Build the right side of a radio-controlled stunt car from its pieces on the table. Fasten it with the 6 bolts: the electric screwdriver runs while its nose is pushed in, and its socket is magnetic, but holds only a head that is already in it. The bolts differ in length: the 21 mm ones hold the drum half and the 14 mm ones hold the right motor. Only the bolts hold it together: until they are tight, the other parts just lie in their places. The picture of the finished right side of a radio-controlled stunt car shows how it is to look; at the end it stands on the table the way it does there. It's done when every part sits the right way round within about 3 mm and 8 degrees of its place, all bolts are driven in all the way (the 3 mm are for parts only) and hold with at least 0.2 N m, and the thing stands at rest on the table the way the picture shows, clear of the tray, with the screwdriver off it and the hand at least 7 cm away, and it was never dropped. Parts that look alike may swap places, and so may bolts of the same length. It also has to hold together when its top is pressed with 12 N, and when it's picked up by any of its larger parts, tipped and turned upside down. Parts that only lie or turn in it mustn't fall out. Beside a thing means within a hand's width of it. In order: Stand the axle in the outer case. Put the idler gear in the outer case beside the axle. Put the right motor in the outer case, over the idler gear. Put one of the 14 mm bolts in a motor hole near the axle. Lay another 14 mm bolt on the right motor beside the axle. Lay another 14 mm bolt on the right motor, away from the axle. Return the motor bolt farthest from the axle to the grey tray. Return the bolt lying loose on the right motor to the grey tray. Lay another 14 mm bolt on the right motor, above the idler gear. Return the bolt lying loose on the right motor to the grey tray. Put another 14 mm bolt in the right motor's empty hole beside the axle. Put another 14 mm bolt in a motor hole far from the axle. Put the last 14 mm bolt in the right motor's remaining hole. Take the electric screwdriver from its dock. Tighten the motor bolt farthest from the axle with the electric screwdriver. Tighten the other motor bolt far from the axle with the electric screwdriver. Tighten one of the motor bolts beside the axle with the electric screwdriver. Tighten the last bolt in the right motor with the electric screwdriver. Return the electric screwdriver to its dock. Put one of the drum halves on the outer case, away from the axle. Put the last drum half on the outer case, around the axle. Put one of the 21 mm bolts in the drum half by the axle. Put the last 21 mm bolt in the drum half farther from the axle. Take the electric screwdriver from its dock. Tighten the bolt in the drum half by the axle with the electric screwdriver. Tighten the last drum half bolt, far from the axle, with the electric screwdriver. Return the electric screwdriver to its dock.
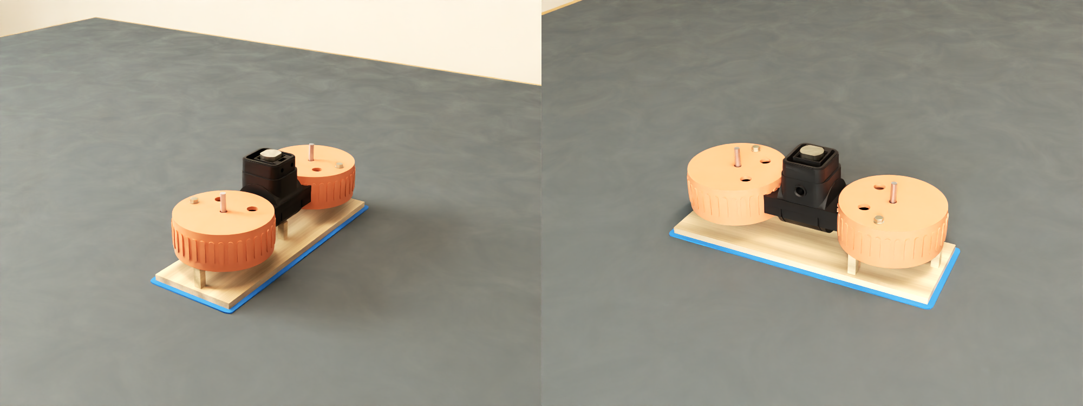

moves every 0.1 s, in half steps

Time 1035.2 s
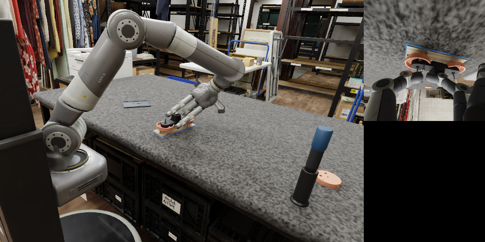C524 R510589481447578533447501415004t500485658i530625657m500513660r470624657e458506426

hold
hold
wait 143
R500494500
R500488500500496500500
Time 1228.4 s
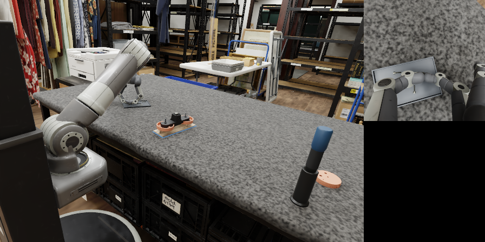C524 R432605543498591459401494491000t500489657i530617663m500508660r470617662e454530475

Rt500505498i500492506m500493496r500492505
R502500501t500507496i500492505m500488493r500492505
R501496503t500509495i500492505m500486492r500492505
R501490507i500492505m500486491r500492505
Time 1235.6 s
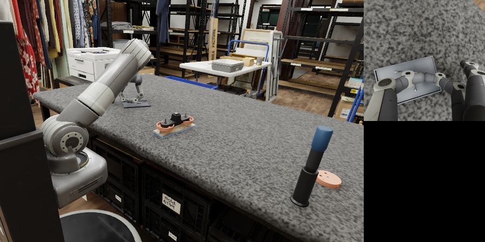C524 R432603544495592461401491493000t500489658i530595676m500508660r470599674e455530474

R496514495
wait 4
Rt500513492i500501500m500480487r500497501
Rt500516489m500475482r500497502
Rt500510494m500484490r500498501
Rt500502499i500499500m500497498r500500501
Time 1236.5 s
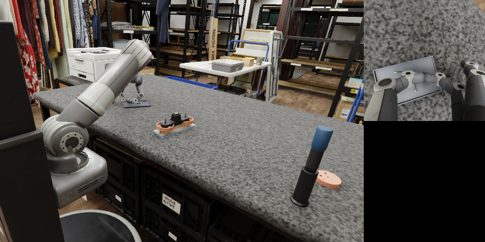C524 R432604544494592461401490493000t500489658i530596676m500508660r470599674e455531474

Rt500498500m500501500
Rt500497500m500503500r500499500
Rm500503500r500499500
hold
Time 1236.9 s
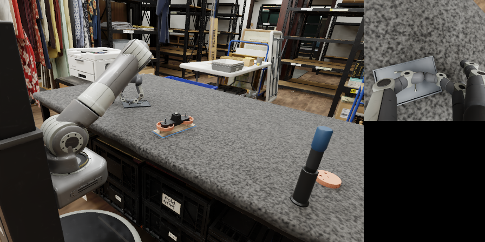C524 R432604544494592461401491493001t500486658i530595676m500511660r470600673e455531474

hold
Rr500498501
Rt500499500m500501500r500498502
Rr500497502
hold
hold
Rr500497502
Rr500496502
hold
hold
hold
hold
Rr500496503
Rr500495503
hold
hold
hold
hold
Rr500495502
hold
hold
hold
Rr500494503
hold
hold
hold
hold
hold
hold
Rr500493504
hold
hold
hold
hold
hold
Rr500493503
hold
hold
hold
hold
hold
hold
hold
hold
hold
hold
hold
hold
Rr500492504
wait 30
Rr500491504
hold
hold
hold
hold
hold
hold
Rr500492504
hold
hold
hold
hold
hold
R498510495
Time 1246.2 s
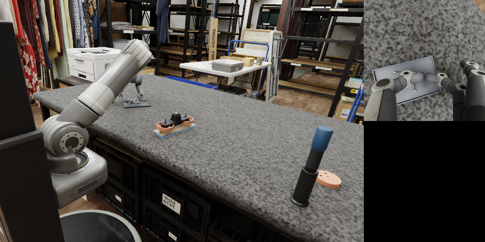C524 R432604544494592461401490493003t500485658i530595676m500512660r470599674e455531474

R500506496
R499500497
R499496502
R499490506r500492504
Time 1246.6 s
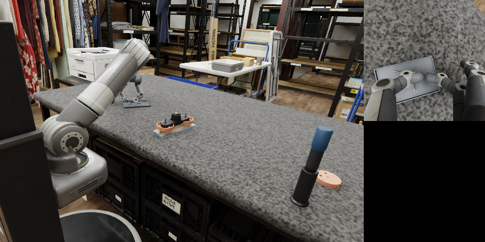C524 R432602544496592460401492492003t500485658i530595676m500512660r470596676e453530475

R500486512
R500486516r500496502
R499488518i500506498m500501500r500508496
R499492513i500517491r500521489
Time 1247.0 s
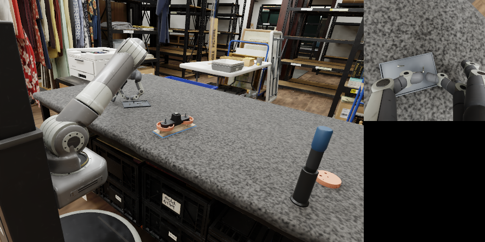C524 R432600548498592460401494491004t500485658i530599675m500512660r470596676e449530478

R501496507i500519489r500522487
Ri500516490r500520487
Ri500513490r500513490
R500500500i500509492r500509492
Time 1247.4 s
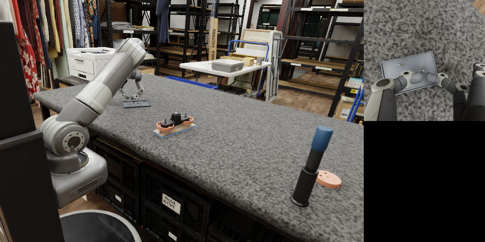C524 R432599548498591460401494491004t500485658i530619662m500513660r470620661e449530479

Ri500507494r500504496
Rr500503497
Rr500503497
hold
Rr500503497
hold
Rr500505496
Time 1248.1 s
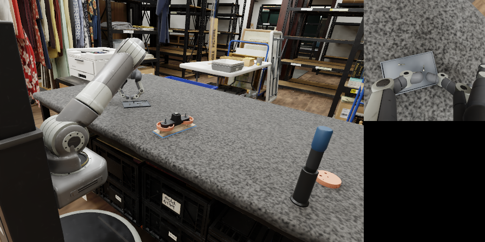C524 R432599548498591460401494491004t500485658i530625657m500513660r470616665e449530479

hold
Rr500506495
Rr500505496
Rr500504496
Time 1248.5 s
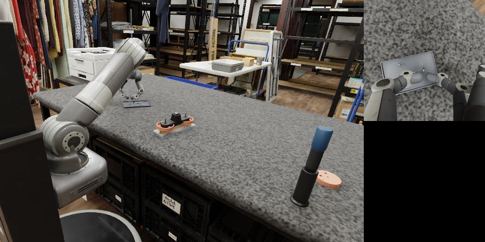C524 R432599548498591460401494491004t500485658i530625657m500513660r470621660e449530479

hold
hold
hold
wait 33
R502504496
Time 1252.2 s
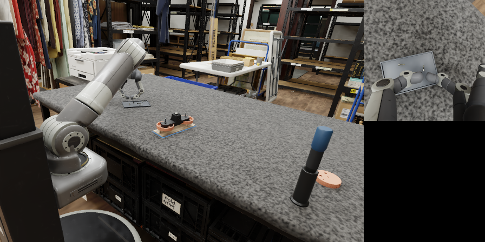C524 R432599548498591460401494491004t500485658i530625657m500513660r470624657e449530479

R502508492
R501512487
R499516486
R501516485
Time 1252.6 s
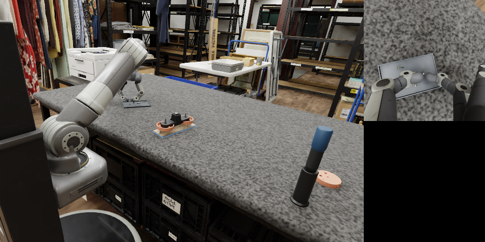C524 R432602546498591460401494491004t500485658i530625657m500513660r470624657e451530477

R501516489e516504493
R500512491
R500510496
hold
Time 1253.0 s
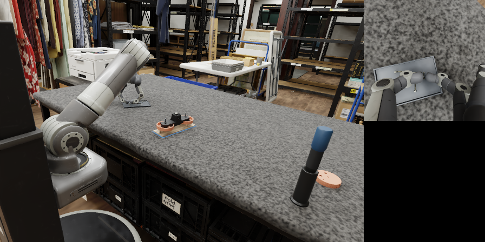C524 R432605544498592460401494491004t500485658i530625657m500513660r470624657e453530475

R500502500
hold
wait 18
R502502501
hold
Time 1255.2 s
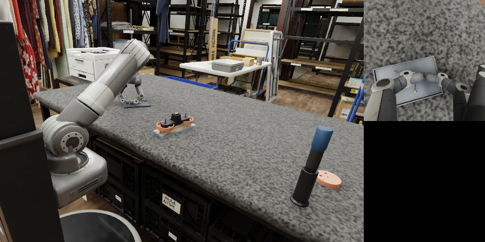C524 R432605544498591460401494491004t500485658i530625657m500513660r470624657e453531476

hold
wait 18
R501500498500498500500
R499500497
hold
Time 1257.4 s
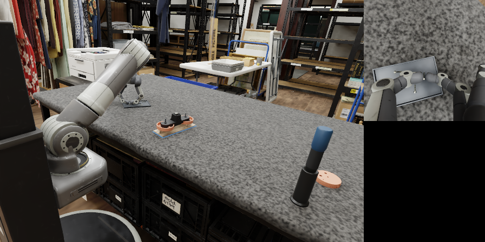C524 R432605544499591460401494490004t500485658i530625657m500513660r470624657e453531476

R500500500
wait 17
R500500500500498500500
hold
Rt500499500
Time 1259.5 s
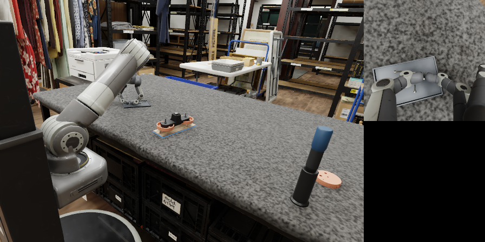C524 R432605544499591460401494489005t500485658i530625657m500513660r470624657e453531476

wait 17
R502498501
hold
R500500500500502500500
hold
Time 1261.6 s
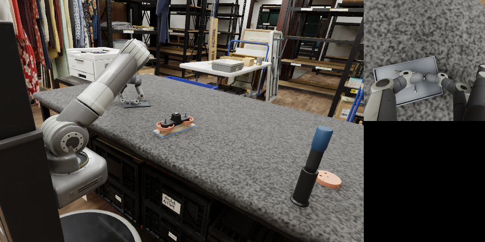C524 R432605544499591460401494490005t500485658i530625657m500513660r470624657e453531476

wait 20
R500498500
hold
hold
hold
hold
hold
hold
hold
hold
hold
hold
hold
hold
hold
hold
hold
hold
hold
hold
hold
R500500500500502500500
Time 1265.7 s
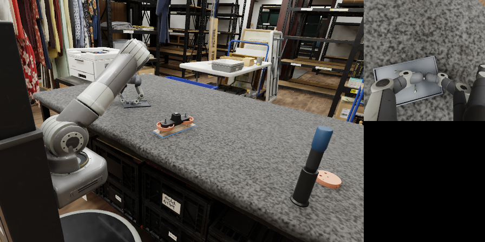C524 R432605544499591460401494490005t500485658i530625657m500513660r470624657e453531476

hold
hold
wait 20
R498500499
hold
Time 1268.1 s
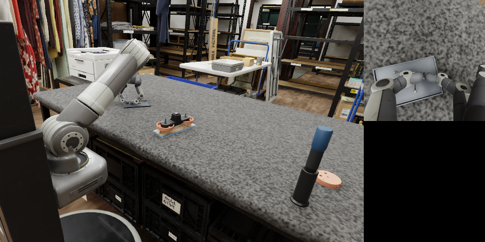C524 R432605544498591460401494491005t500485658i530625657m500513660r470624657e453531476

R500500500
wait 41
R500500500500498500500
hold
hold
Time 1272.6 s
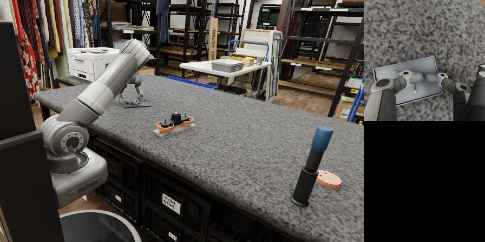C524 R432605544499591460401494490005t500485658i530625657m500513660r470624657e453531476

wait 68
Rt500505500m500495500
hold
Rt500505500m500495500
Rt500500499m500498499
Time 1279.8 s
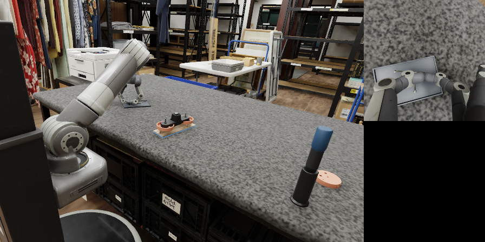C524 R432605544499591460401494490000t500489658i530625657m500509661r470624657e453531476

Rt500502498i500498502m500495497r500497503
Rt500504497i500494506m500492495r500493506
Rt500504498i500492507m500493496r500493506
Ri500492506r500492506
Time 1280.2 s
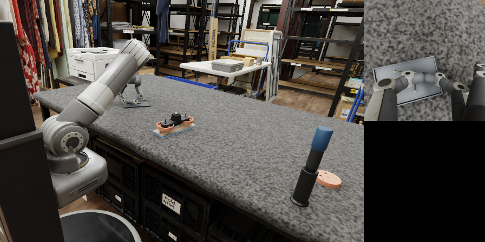C524 R432605544499591460401494490000t500489657i530618662m500508660r470619662e453531476

Ri500492506r500492506
Ri500492506r500492506
Rt500506497i500492505m500490494r500492506
R502498501t500509495i500493504m500486491r500492506
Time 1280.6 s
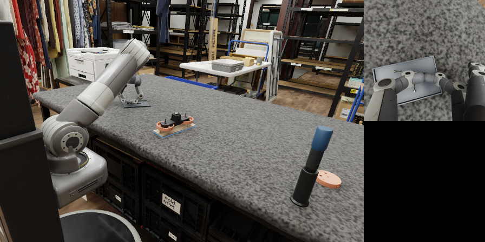C524 R432605544498592460401494490000t500489658i530608670m500508660r470616664e453531476

R503492504m500485491
R501486510i500494504r500492505
R499482515i500493504r500492505
R498478517r500492505
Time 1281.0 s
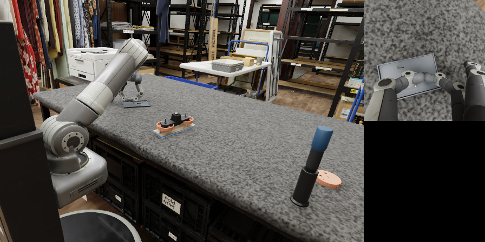C524 R432602547498591460401494490000t500489658i530601674m500508660r470606671e451530477

R499480515i500498501r500492504
R498486512i500498501
R500494509r500496502
R501498503r500495502
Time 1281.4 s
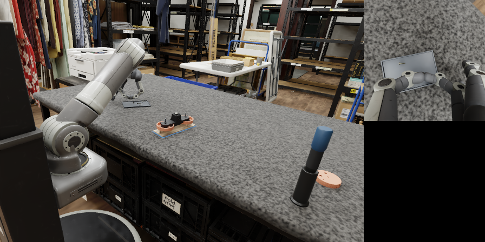C524 R432599549499591460401494490000t500489658i530598675m500508660r470599675e448531479

hold
Ri500499500
hold
Ri500499500
Ri500497501
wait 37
R500498500500502500500
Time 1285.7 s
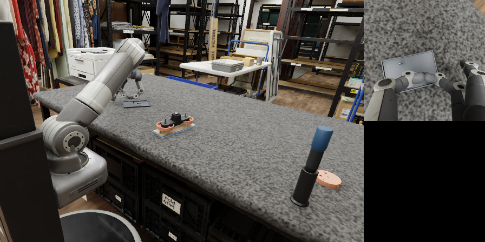C524 R432599549499591460401494490000t500489658i530594676m500508660r470595676e448531479

R501496498
R504492497500506500500
R507488495503512499500
R511488492504518500500e522496480
